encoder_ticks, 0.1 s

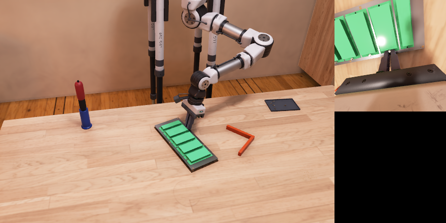R joints -48 81 105 118 -74 -69 1, 660 -131 29, 8 -21 -98, -95 -30 -1, 6. Torso joints 654. Base. Camera 1691 -447 894, -79 17 -59, 21 98 0
1497,2969,3240,3391,1201,1268,2056,6,654,0,0,2048

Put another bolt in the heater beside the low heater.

1499,2969,3242,3390,1199,1266,2057,21,654,0,0,2048
